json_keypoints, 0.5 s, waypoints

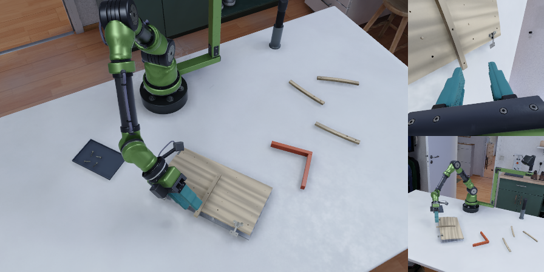R 466 -111 92, 59 41 -69, 59 36 72, 42. Camera 854 -260 967, -53 26 -81, 45 90 0
{"arm": {"points": [395.3, -160.4, 175.1, 447.8, -122.0, 69.6, 484.5, -99.6, 114.3]}}

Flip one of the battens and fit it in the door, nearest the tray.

{"arm": {"points": [446.9, -97.5, 222.1, 432.7, -106.3, 97.4, 494.1, -63.5, 110.5]}}
